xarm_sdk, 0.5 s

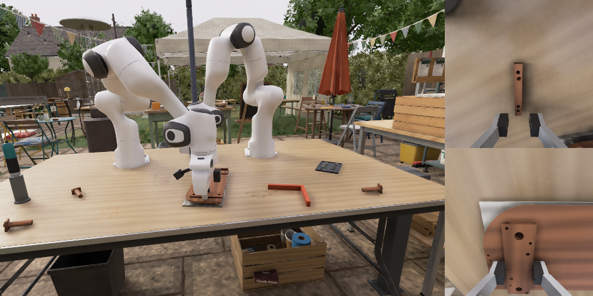R 559 4 33, 1 0 -100, -97 24 -1, 32. L 183 -7 33, -1 0 -100, 52 86 -1, 26. Camera 1301 -38 380, -96 13 -25, 14 99 -3
right.set_servo_cartesian([558.8, 3.5, 32.9, -179.5, 0.3, -103.9])
right.set_gripper_position(339)
left.set_servo_cartesian([182.6, -7.1, 33.4, -179.6, -0.4, 149.0])
left.set_gripper_position(274)

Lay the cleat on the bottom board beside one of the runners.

right.set_servo_cartesian([558.3, 2.8, 30.1, -179.7, 0.2, -104.0])
right.set_gripper_position(2)
left.set_servo_cartesian([181.7, -7.9, 15.2, -179.5, -0.2, 149.0])
